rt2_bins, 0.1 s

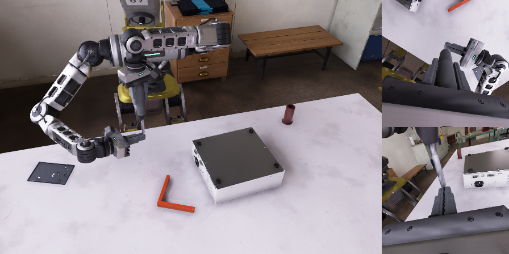R 362 -90 902, -34 93 -17, 94 34 -1, 2. L 359 -78 1071, 0 -1 -100, 42 -91 1, 30. Base. Camera 1271 -139 1710, -74 19 -65, 25 97 0

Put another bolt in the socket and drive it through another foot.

0 128 128 128 128 128 128 217 128 127 128 128 128 128 255 128 128 128
